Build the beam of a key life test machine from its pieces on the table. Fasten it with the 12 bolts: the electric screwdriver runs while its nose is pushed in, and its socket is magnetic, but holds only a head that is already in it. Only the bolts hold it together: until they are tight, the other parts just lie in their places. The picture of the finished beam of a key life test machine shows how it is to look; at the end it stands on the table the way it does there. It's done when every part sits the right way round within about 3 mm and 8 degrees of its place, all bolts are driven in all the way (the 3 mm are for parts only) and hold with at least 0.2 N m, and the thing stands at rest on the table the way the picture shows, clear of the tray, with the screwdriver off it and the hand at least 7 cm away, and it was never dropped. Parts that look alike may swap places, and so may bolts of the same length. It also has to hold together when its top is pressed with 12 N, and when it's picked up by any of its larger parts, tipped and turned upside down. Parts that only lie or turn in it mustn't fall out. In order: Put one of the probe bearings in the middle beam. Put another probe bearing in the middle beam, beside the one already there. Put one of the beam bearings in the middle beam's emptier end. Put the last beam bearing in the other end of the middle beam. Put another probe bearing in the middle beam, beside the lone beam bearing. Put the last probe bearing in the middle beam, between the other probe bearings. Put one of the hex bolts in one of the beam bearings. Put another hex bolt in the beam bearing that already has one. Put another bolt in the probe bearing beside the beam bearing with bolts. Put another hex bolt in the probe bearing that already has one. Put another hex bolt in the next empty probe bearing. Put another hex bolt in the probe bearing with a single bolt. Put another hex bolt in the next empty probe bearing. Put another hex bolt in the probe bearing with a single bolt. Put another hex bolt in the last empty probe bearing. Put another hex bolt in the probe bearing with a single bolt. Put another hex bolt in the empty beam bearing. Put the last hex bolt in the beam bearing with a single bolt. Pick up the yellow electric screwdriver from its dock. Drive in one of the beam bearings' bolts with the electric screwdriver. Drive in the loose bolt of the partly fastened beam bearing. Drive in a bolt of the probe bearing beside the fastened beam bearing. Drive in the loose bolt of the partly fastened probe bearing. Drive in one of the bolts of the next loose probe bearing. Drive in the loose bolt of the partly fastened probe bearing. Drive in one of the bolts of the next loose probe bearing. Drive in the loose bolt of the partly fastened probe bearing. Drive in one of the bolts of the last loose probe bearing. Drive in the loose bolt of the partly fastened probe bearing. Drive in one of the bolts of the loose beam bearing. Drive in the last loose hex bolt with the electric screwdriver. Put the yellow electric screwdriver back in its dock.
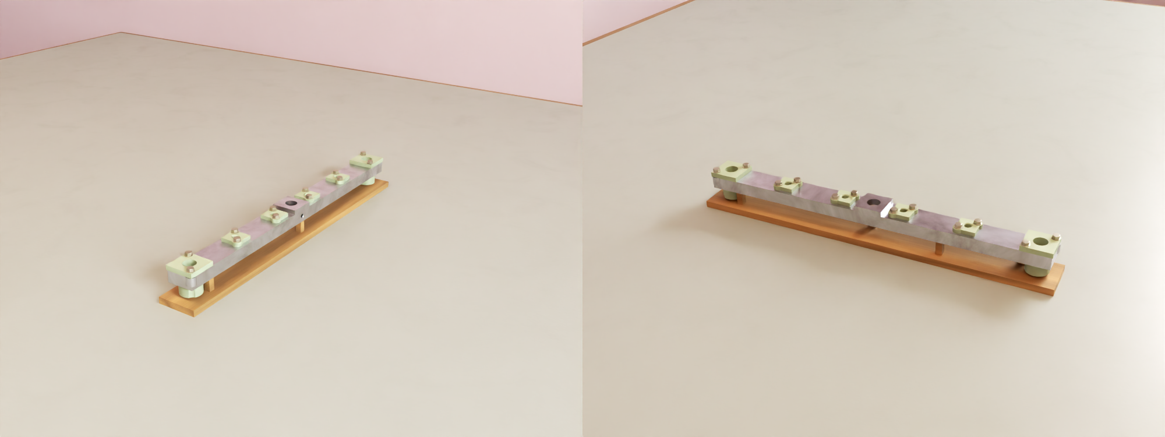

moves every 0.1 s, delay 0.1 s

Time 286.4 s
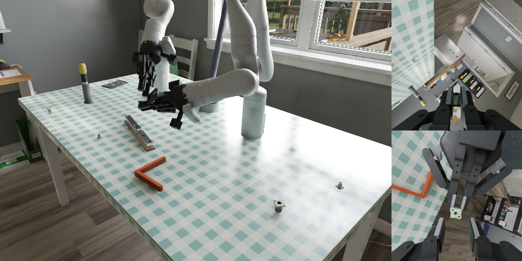C526 R459575476488571431482430431033e471487603 L459585465408530523462432437009e532489478

R499506495500500501500
R498508494
R499508493
R499507493500501500500
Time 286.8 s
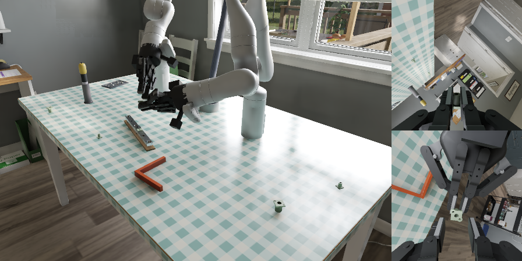C526 R458578473488571431483430431033e471489600 L459585465408530523462432437009e532489478

R500506494
R500504496
R499504497
R499504497
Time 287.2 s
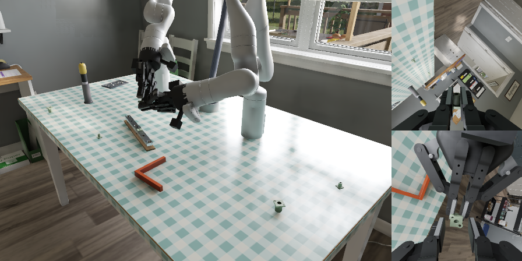C526 R458580471487571431482430431033e472491598 L459585465408530523462432437009e532489478

hold
R500500499
hold
hold
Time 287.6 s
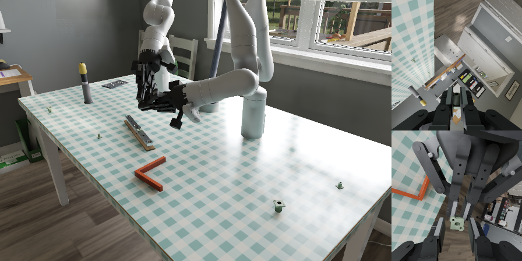C526 R458581470487571431482430431033e472491597 L459585465408530523462432437009e532489478

R500500500500500500467
hold
hold
hold
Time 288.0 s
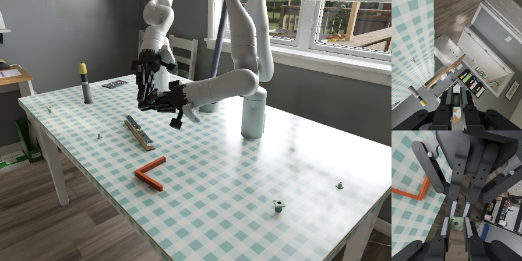C526 R458581470487571431482430431019e472491597 L459585465408530523462432437009e532489478

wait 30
L500500500500500500514
hold
hold
hold
hold
hold
hold
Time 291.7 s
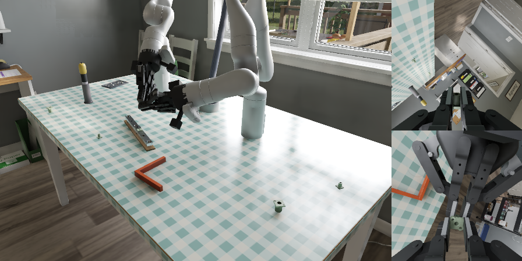C526 R458581470487571431482430431019e472491597 L459585465408531523462432437023e532489478

hold
hold
R500498502 L502499500
R501496504 L506498499
R501492509501500499500 L512497496500500499500
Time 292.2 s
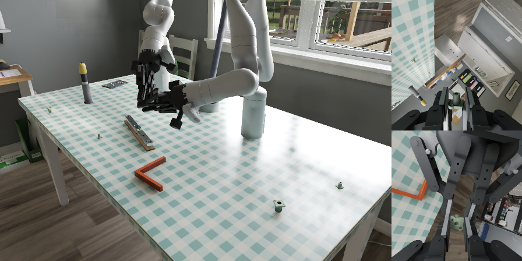C526 R458581471487571431482430431019e472490598 L460585465408531523462432437023e533489478

R502491515502502497500 L518496494499500498511
R500492525503504494500 L526494493497501496500
R499496533505505492500 L532493491496501494500
R495503538507507489500 L537494487495502491500
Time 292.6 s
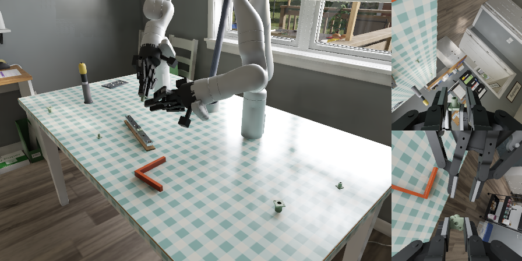C526 R458577479489574433475433430019e469485605 L469583463409535523459432439034e538485482

R492512539509509487500 L541497485493502489500
R490522539510510486500e483492510 L544499483492503487500
R490528538510510485500 L544501482492503486500
R489535535510511486500 L544503481492503486500e504493513
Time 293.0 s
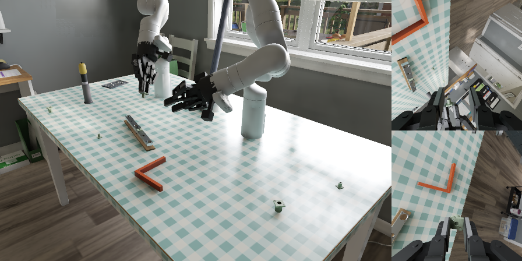C526 R455583495495583444455448427019e462481610 L486582456417551521446434447034e544480489

R488538533510511486500 L543505480493504486500
R489542531511511487500 L542508480493504485500
R489542528511512488500e486508484 L541510480493504485500
R491544525512512488500 L541511479493504486500
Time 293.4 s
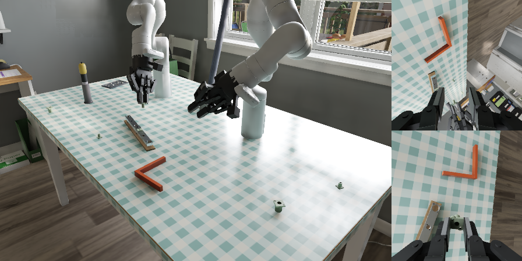C526 R450600509504590457435470430019e455483606 L504584448430569518431441457034e545479492

R490546522511512489500 L541512479493504486500
R490545517510511491500 L541515479493505485500
R494541513509509492500 L541517478493505485500
R496533509507506494500 L540519479494505485500
